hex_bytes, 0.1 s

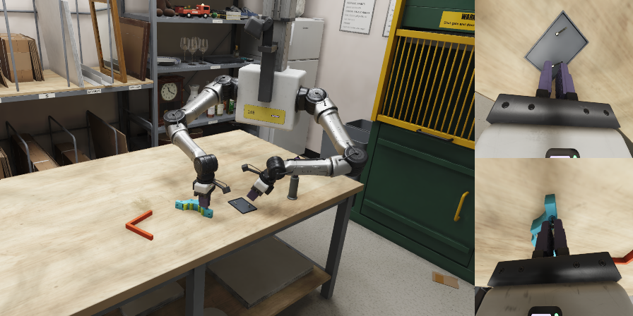R -80 776 1335, 0 100 0, -34 0 -94, 6. L 117 769 1412, -47 86 18, 35 -1 94, 11. Base. Camera 834, 3 39 92, 100 -7 0

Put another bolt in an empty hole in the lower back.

8057FD80D800800800FF8800800800800800800E29800800800
